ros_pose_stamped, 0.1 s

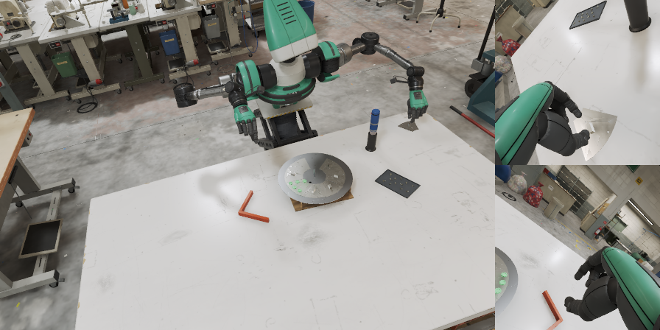R 529 -300 272, 42 0 -91, 91 0 42, 18, tips 15 24 124, 15 70 125, 6 43 74, -10 40 66, -21 39 60. L 402 509 45, 1 -1 -100, -95 31 -1, 12, tips 16 -27 123, 16 -64 124, 6 -43 70, -10 -40 62, -21 -40 56. Base. Camera 1569 -506 1064, -75 12 -66, 26 96 -13
right_pose: {position: {x: 0.5288, y: -0.2999, z: 0.2720}, orientation: {x: 0.690, y: 0.691, z: 0.154, w: 0.150}}
right_gripper: {position: 0.0178}
right_thumb: {thumb_x: 0.0152, thumb_y: 0.0237, thumb_z: 0.1243}
right_index: {index_x: 0.0151, index_y: 0.0698, index_z: 0.1249}
right_middle: {middle_x: 0.0060, middle_y: 0.0431, middle_z: 0.0741}
right_ring: {ring_x: -0.0097, ring_y: 0.0401, ring_z: 0.0656}
right_little: {little_x: -0.0214, little_y: 0.0393, little_z: 0.0599}
left_pose: {position: {x: 0.4019, y: 0.5093, z: 0.0448}, orientation: {x: -0.585, y: 0.811, z: -0.004, w: 0.000}}
left_gripper: {position: 0.0116}
left_thumb: {thumb_x: 0.0156, thumb_y: -0.0267, thumb_z: 0.1235}
left_index: {index_x: 0.0158, index_y: -0.0637, index_z: 0.1244}
left_middle: {middle_x: 0.0063, middle_y: -0.0430, middle_z: 0.0699}
left_ring: {ring_x: -0.0099, ring_y: -0.0396, ring_z: 0.0624}
left_little: {little_x: -0.0210, little_y: -0.0398, little_z: 0.0560}
base: {forward: 0.0000, left: 0.0000, turn_left: 0.000}

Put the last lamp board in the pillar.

right_pose: {position: {x: 0.5288, y: -0.3000, z: 0.2719}, orientation: {x: 0.690, y: 0.691, z: 0.154, w: 0.150}}
right_gripper: {position: 0.0176}
right_thumb: {thumb_x: 0.0154, thumb_y: 0.0243, thumb_z: 0.1243}
right_index: {index_x: 0.0149, index_y: 0.0693, index_z: 0.1248}
right_middle: {middle_x: 0.0057, middle_y: 0.0436, middle_z: 0.0739}
right_little: {little_x: -0.0214, little_y: 0.0393, little_z: 0.0600}
left_pose: {position: {x: 0.4014, y: 0.5094, z: 0.0445}, orientation: {x: -0.585, y: 0.811, z: -0.004, w: 0.000}}
left_gripper: {position: 0.0172}
left_thumb: {thumb_x: 0.0147, thumb_y: -0.0238, thumb_z: 0.1248}
left_index: {index_x: 0.0150, index_y: -0.0700, index_z: 0.1256}
left_middle: {middle_x: 0.0062, middle_y: -0.0421, middle_z: 0.0726}
left_ring: {ring_x: -0.0100, ring_y: -0.0408, ring_z: 0.0660}
left_little: {little_x: -0.0209, little_y: -0.0390, little_z: 0.0595}
base: {forward: -0.0001, left: -0.0001, turn_left: 0.000}
